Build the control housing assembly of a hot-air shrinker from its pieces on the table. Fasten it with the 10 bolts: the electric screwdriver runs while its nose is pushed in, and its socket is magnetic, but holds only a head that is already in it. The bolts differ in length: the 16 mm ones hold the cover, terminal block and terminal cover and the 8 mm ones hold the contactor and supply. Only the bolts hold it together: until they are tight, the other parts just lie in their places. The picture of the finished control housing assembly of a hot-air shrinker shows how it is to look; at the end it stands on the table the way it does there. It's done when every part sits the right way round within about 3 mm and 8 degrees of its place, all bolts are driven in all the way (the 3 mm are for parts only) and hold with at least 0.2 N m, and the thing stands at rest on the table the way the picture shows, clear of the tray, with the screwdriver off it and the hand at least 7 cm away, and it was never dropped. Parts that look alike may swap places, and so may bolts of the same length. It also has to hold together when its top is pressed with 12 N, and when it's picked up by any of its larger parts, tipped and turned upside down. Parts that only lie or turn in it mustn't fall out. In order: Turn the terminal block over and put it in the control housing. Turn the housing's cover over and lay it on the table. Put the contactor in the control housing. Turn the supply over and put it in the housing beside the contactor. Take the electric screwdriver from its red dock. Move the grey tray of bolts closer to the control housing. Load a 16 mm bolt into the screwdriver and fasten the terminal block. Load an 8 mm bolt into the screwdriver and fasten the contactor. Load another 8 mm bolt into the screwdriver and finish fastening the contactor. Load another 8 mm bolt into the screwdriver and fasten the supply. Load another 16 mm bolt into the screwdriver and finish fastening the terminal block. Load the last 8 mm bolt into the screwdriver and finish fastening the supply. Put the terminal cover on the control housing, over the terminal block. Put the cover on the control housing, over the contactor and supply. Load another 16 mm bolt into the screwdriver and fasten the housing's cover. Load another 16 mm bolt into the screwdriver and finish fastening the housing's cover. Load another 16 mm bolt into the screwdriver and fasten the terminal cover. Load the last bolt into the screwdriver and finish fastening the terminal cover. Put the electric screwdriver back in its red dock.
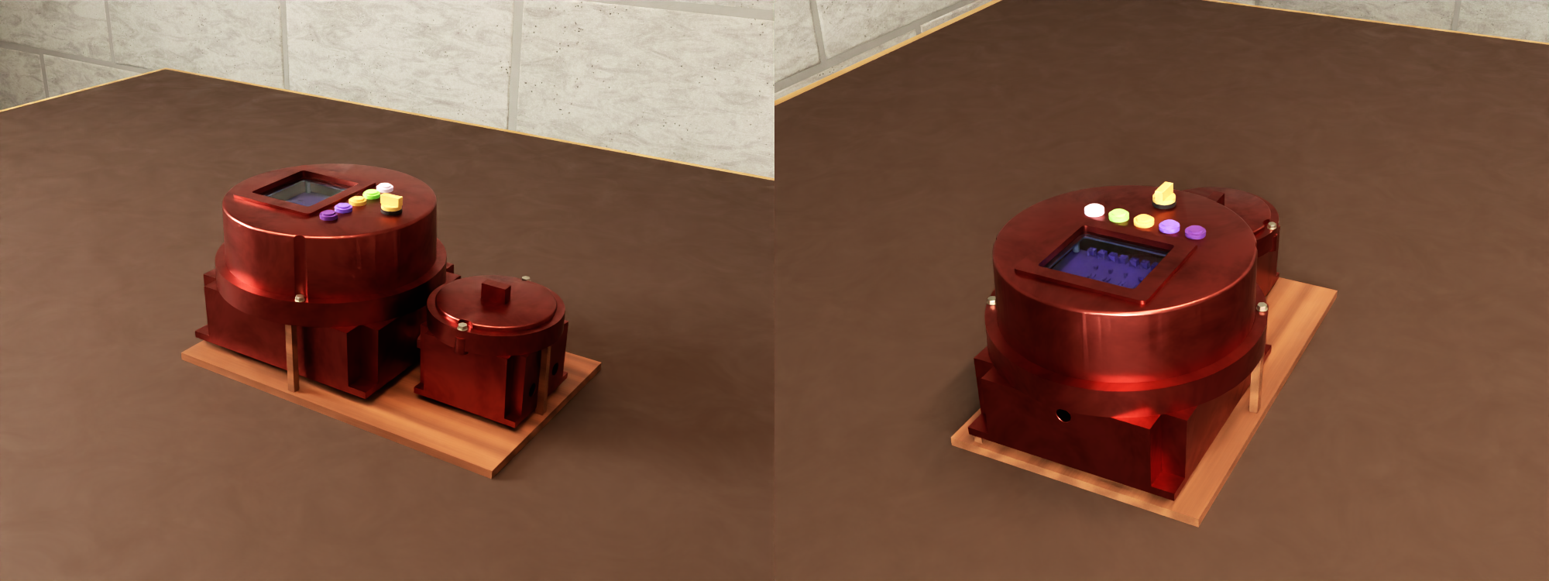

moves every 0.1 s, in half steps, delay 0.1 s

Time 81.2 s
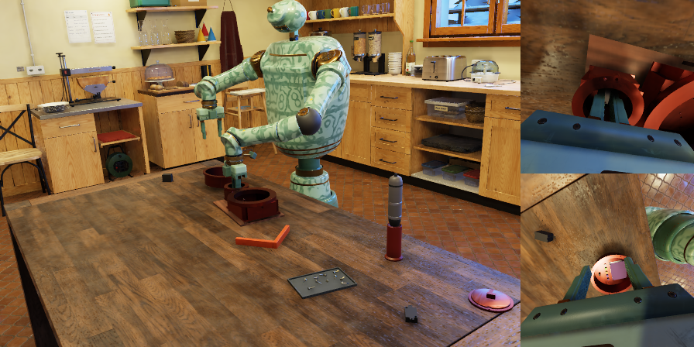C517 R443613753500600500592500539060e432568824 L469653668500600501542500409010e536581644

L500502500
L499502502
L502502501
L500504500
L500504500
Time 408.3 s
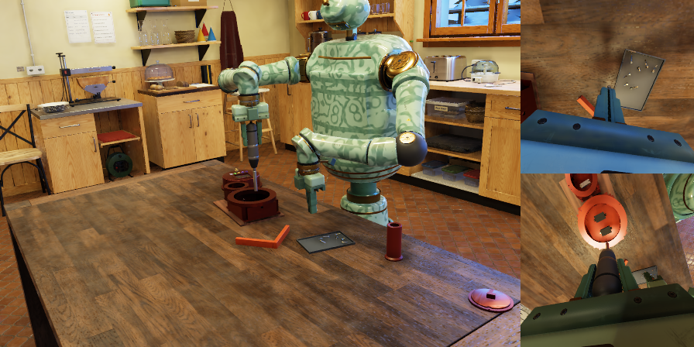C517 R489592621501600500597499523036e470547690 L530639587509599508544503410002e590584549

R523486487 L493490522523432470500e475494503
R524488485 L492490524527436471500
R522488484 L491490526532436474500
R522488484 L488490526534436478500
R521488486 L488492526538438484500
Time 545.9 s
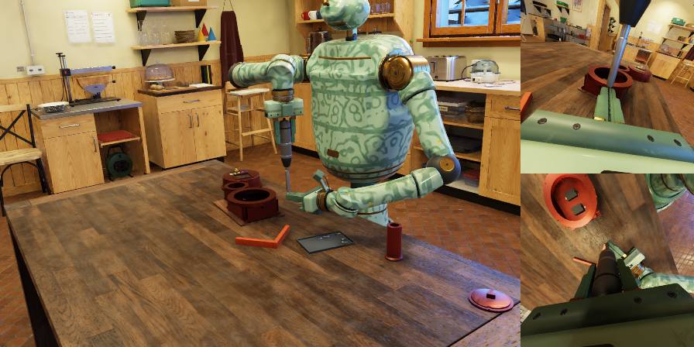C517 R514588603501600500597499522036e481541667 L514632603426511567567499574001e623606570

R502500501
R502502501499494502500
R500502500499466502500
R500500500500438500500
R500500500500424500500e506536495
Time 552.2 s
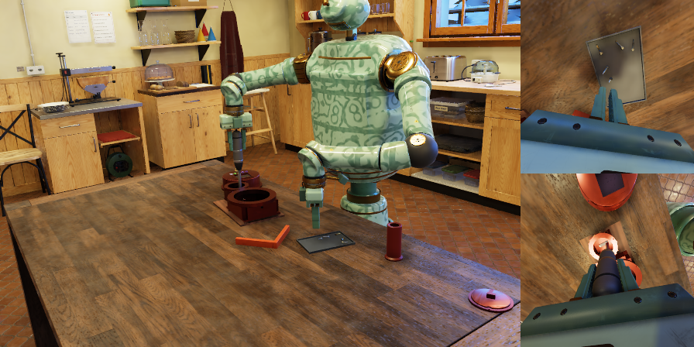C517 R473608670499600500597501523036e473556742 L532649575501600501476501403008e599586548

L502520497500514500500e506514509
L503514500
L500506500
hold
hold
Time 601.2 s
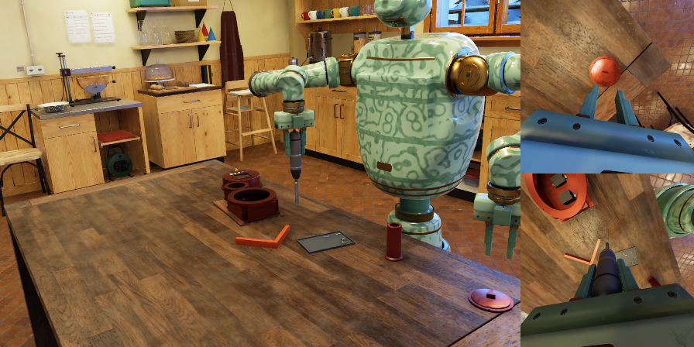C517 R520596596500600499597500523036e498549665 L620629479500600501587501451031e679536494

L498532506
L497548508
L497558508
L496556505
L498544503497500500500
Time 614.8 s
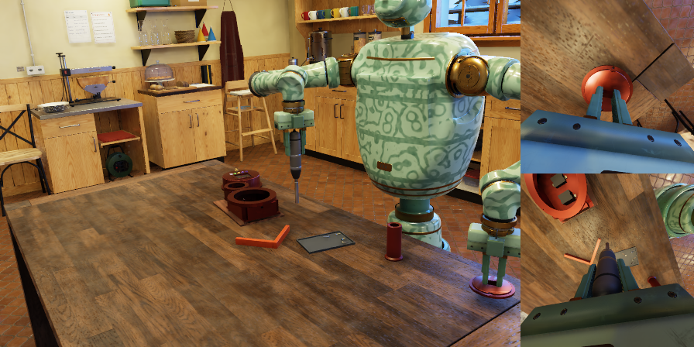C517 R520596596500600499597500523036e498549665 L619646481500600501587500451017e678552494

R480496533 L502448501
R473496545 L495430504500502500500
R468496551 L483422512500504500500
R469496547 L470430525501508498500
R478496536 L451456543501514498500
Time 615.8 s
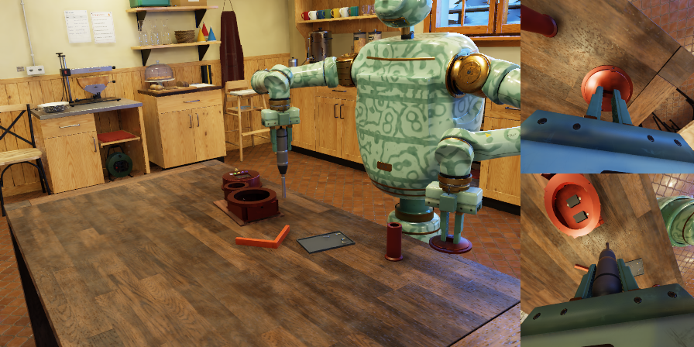C517 R511596610500600499597500523036e500549682 L596627500501600501575500433017e668566493

L428500563500520500500
L428498563499520502500
L427498565499520502500
L426498567500520500500
L426498567500520500500
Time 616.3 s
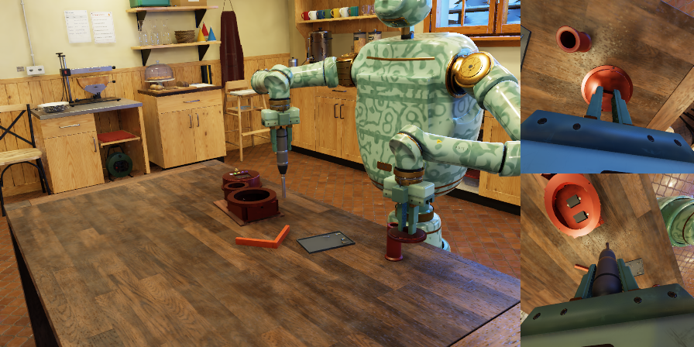C517 R511596610500600499597500523036e500549682 L578628516501600500562500422017e650579494

L427498565500520500500
L426496564500518500500e405524528
L427496562500518500500
L434498556499518502500
L446502547499516502500
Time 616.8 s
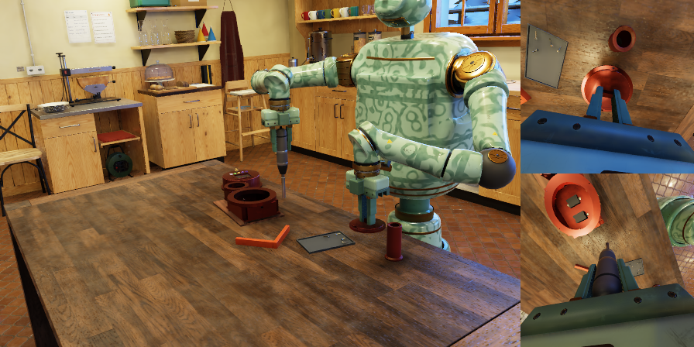C517 R511596610500600499597500523036e500549682 L558627533502600500547499412017e623586501

L466510532500510500500e461516528
L483514515500504500500
L496510505
hold
hold
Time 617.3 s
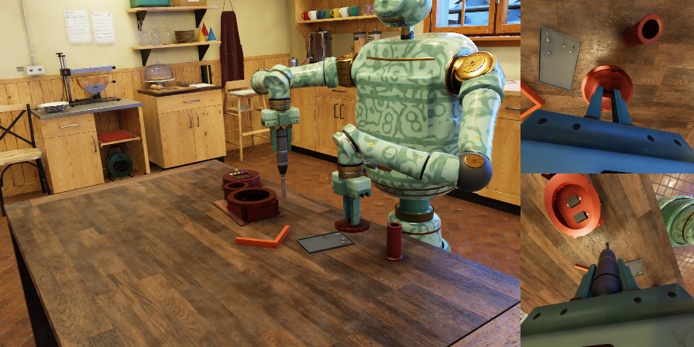C517 R511596610500600499597500523036e500549682 L552630538502600499541498409017e614589507

hold
hold
B500499500
B500495500
B500490500
B500485500
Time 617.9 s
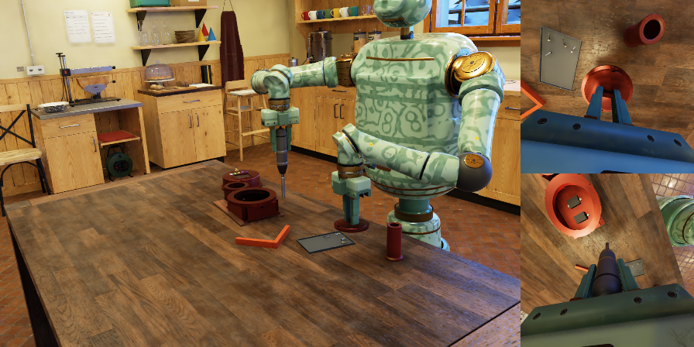C517 R510596611500600499597500523036e499549683 L551630540502600499541499409017e613589508

B500480500
B500475500
B500470501
B499465501
B499461500
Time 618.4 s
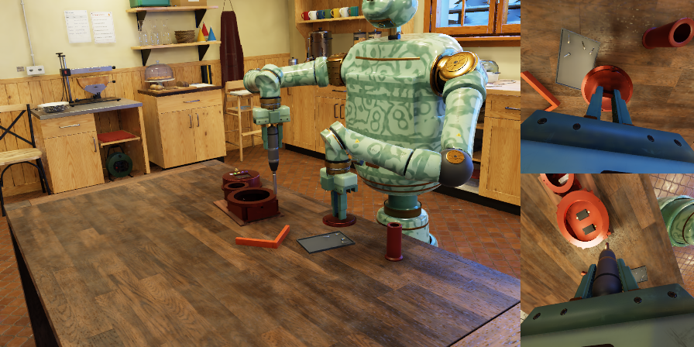C517 R502596624500600499597500523036e491549695 L543630552502600499541499409017e605589520

B500456500
B500453500
B500450501
B499447501
B499445500
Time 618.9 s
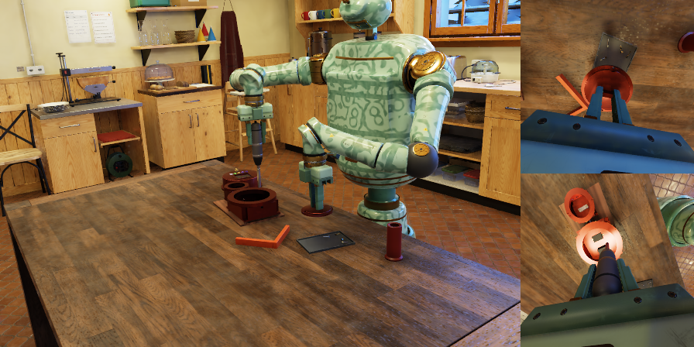C517 R488596645500600499597500523036e477549717 L529630574502600499542498409017e592589542

B500443500
B500441501
B499440501
B499439500
B500438500
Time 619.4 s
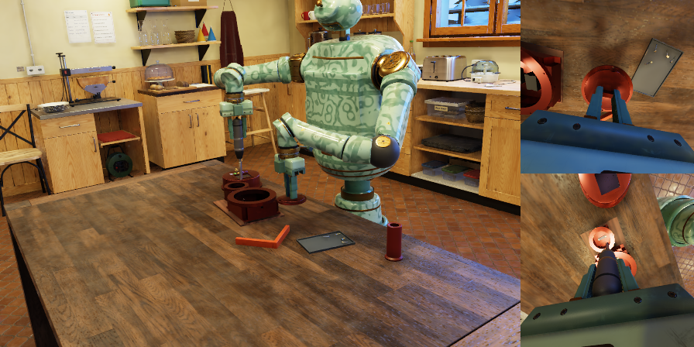C517 R471596672500600499597500524036e460549744 L512630601502600499542498409017e575589569

B500439501
B499440501
B499441500
B500442500
B500445501
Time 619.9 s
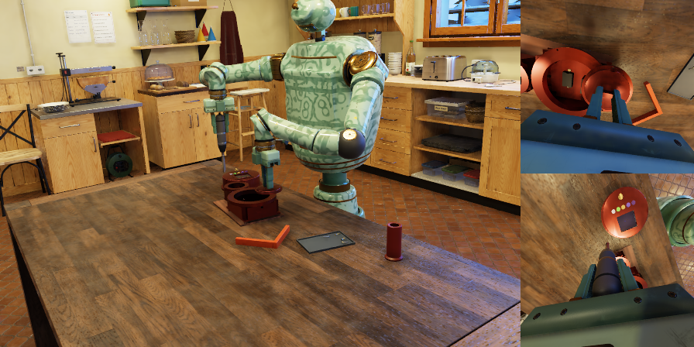C517 R454596700500600499597500524036e443549771 L495630628502600499542498409017e558589597

B500447501
B499451500
B499453500
B500456500
B500461500
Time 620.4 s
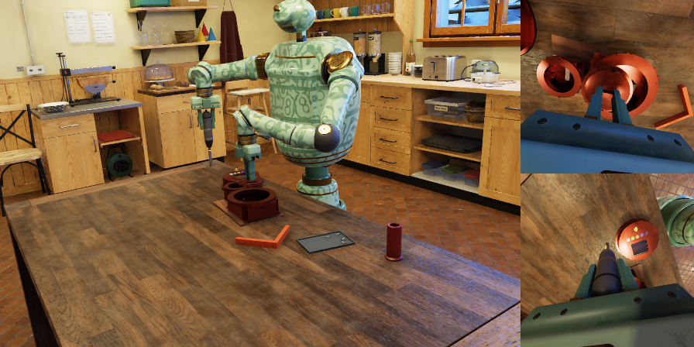C517 R440596722500600499597500524036e428549793 L481630650502600499542498409017e544589619

B500465501
B500471501
R503496500502500501500 B499475500
B499480500
B500485500
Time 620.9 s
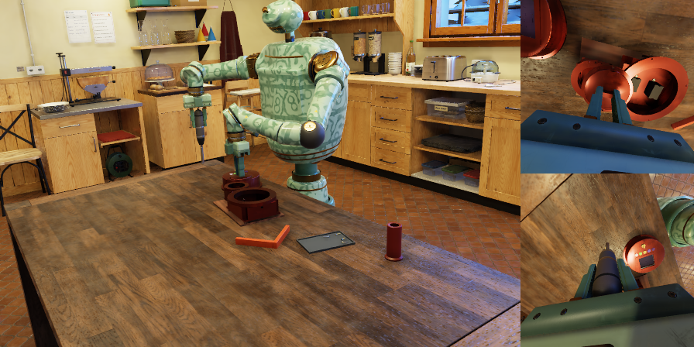C517 R431596735500600500597500524036e420549806 L473630663502600499542498409017e536589632

B500490500
R502496497
hold
hold
hold
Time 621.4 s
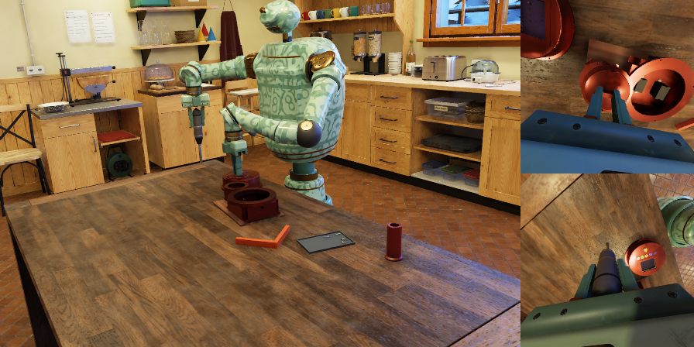C517 R430596736500600500597500524036e419549808 L472630665502600499542498409017e534589634

hold
hold
hold
hold
hold
hold
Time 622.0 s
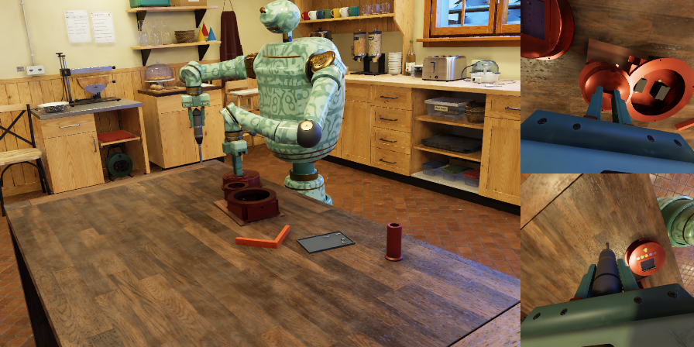C517 R430596736500600500597500524036e419549807 L472630665502600499542498409017e534589634

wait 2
L498498506502500501500
L493496512
L492504514
L493516512498502499500
L497520508
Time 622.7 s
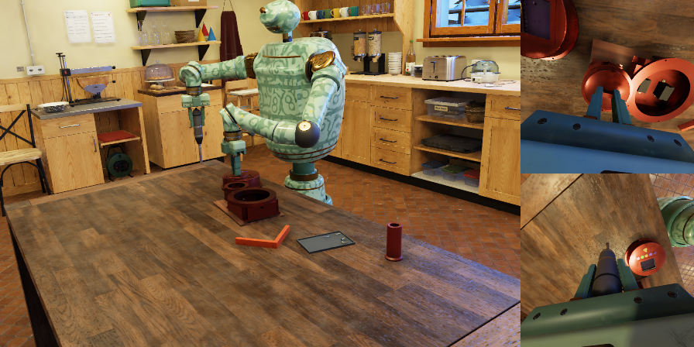C517 R430596736500600500597500524036e419549807 L470631667502600499542499409017e532590636

L500516503499500502500
L502512501
L500510500
L500506500
hold
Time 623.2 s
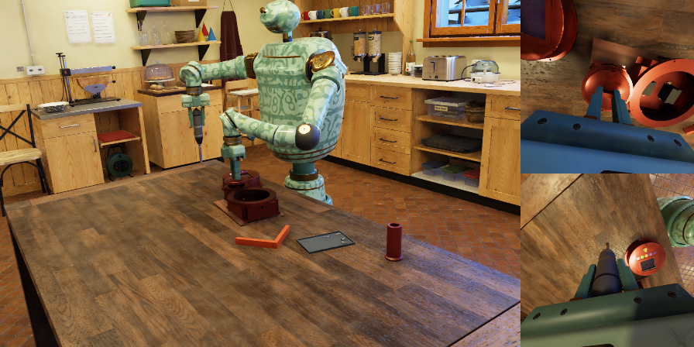C517 R430596736500600500597500524036e419549807 L469635668501600499542498409017e533592637

hold
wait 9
L500502500
L500508503
L500510503
L500508503
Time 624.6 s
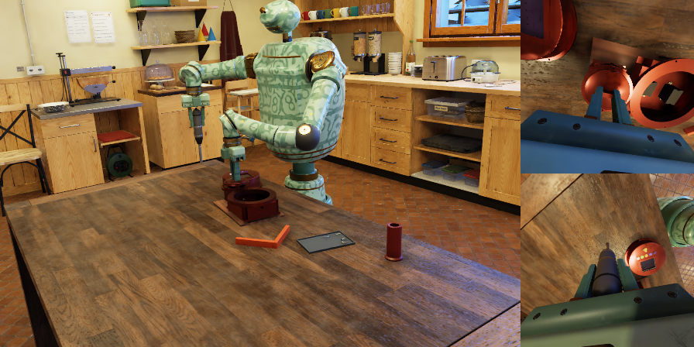C517 R430596736500600500597500524036e419549807 L469636668501600499542498409017e533593638

L502506501
L502504501
L502502501
L502502501
L502502501
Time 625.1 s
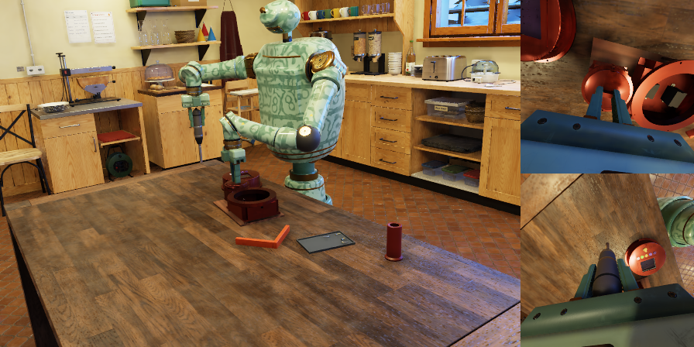C517 R430596736500600500597500524036e419549807 L469638668501600499542498409017e534594639

L500502500
hold
L502502501
hold
L503502502
hold
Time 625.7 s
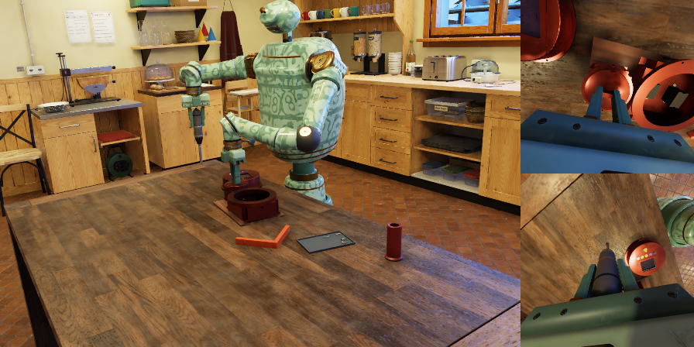C517 R430596736500600500597500524036e419549807 L469639668501600499542499409017e534594639

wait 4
L503502502500500497514
L503502502500500497509
L502502501
hold
hold
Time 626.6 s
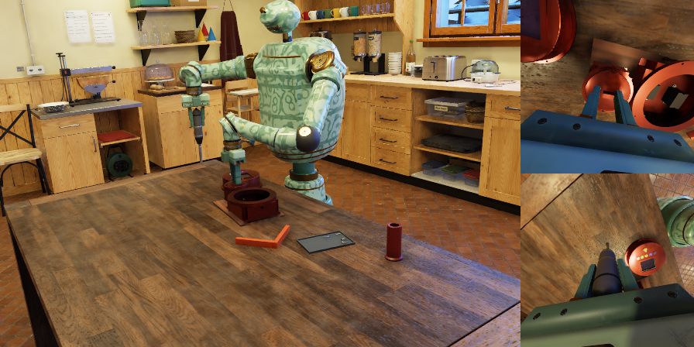C517 R430596736500600500597500524036e419549807 L469639668502600499542498409026e534594639

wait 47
L500498500
R495496509 L500488500
R488496521 L502476501e497492495
R476496540 L502460504
R466498557 L500452513502500501497
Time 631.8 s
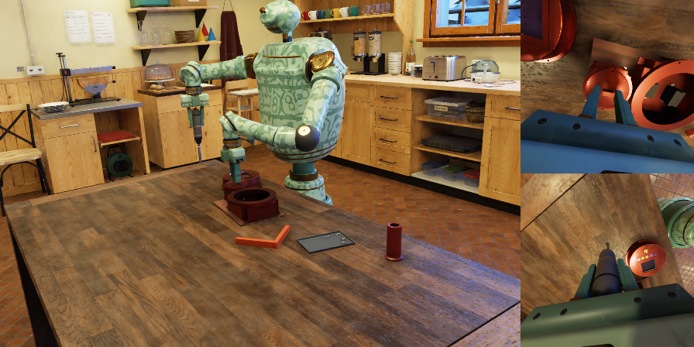C517 R429596738500600500597500524036e419549810 L469637668502600499542498409026e533593638

R454498571 L499466543502500501507
R451496576 L498486577502502501500
R447496578 L497496597e457510535
R450498577 L497500597502502501500
R453498573 L496500599503502500500
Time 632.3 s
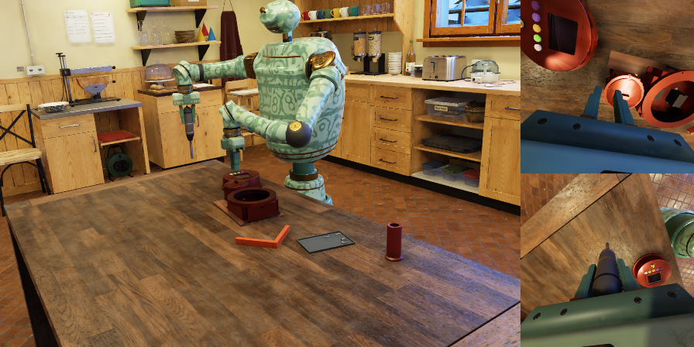C517 R415596759500600500597500524036e428548832 L469630685501600500541499409023e523591643

R461498563 L495498598502504501503e452504551
R471496546 L495498600
R483496528 L497500602502502501495e454506565
R494496511 L498498600
R499496502 L499500598500502500500e462504572
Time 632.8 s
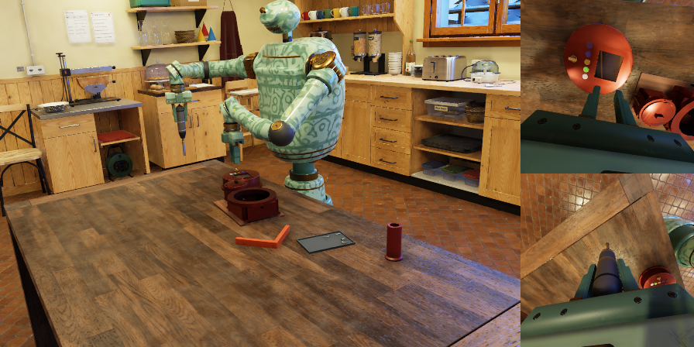C517 R407596771500600500597500524036e433546839 L467630712500600500539500408021e510592659

L499512583
L500528561502502501500
L502532532
L503526510
L501520498
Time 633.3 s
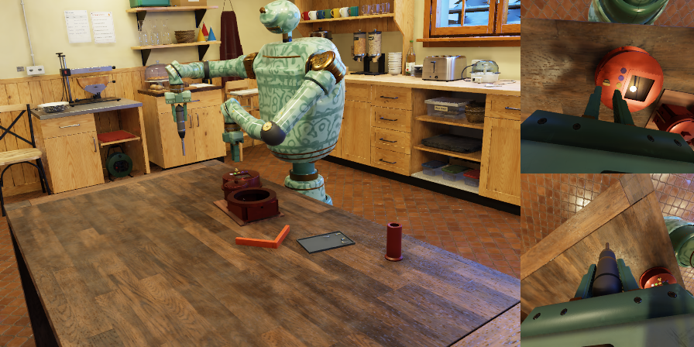C517 R407596771500600500597500524036e433546839 L467635729500600500538500407021e508596671

L500516497
hold
hold
hold
hold
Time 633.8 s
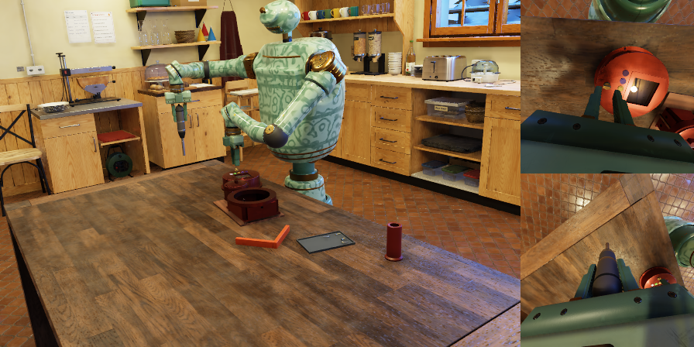C517 R407596771500600500597500524036e433546839 L467638728500600500538500407021e509597671

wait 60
L502506501
L502514501
L500520503
L500524500
L500522500498502499500
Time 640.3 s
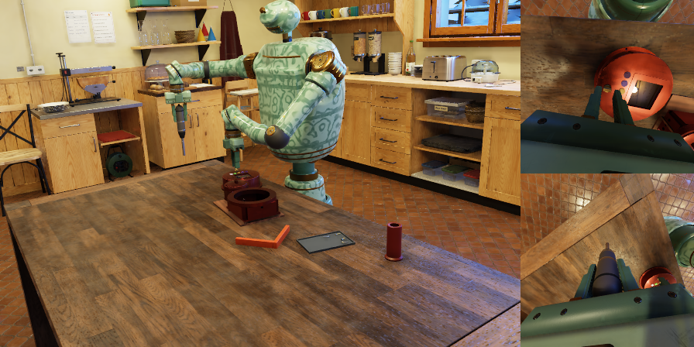C517 R407596771500600500597500524036e433546839 L467642729500600500538500407021e511599672

L501518498e511510509
L500512500500500500500
L502508501
L502506501
L503506500
